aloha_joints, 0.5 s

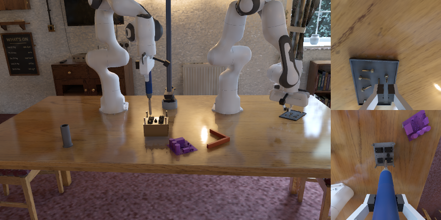R joints 16 -13 25 138 7 54 -54, 406 -57 292, -1 0 -100, 100 0 -1, 32. L joints -17 16 -42 161 52 14 35, 158 678 47, -2 -3 -100, -58 -81 3, 7. Camera 1678 178 585, -93 -12 -34, -11 99 -4
[-0.302, 0.283, -0.733, 2.812, 0.906, 0.237, 0.603, 0.08, 0.276, -0.233, 0.430, 2.415, 0.124, 0.947, -0.948, 0.40]

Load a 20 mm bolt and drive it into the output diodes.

[-0.418, 0.302, -0.642, 2.797, 1.045, 0.200, 0.477, 0.10, 0.276, -0.234, 0.430, 2.412, 0.124, 0.951, -0.948, 0.00]
